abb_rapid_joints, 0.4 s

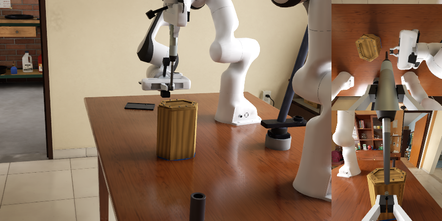R joints -75 34 78 152 79 59 23, 425 -131 224, 0 100 -1, 100 0 0, 2. L joints -16 15 76 97 -16 79 62, 424 -103 441, 2 0 -100, 0 -100 0, 31. Camera 860 1435 626, -25 -92 -29, -97 25 3
T_ROB_R: MoveAbsJ [-74.9,33.9,78.2,152.4,78.6,58.6,22.7], vmax, fine, tool0;
T_ROB_R: g_MoveTo 2.3;
T_ROB_L: MoveAbsJ [-16.5,14.8,76.4,96.8,-15.6,79.5,62.3], vmax, fine, tool0;
T_ROB_L: g_MoveTo 31.2;

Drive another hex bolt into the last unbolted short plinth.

T_ROB_R: MoveAbsJ [-74.5,33.7,78.6,152.4,79.1,58.1,22.5], vmax, fine, tool0;
T_ROB_R: g_MoveTo 4.4;
T_ROB_L: MoveAbsJ [-16.5,14.8,76.4,96.6,-15.5,79.6,62.3], vmax, fine, tool0;
T_ROB_L: g_MoveTo 21.5;
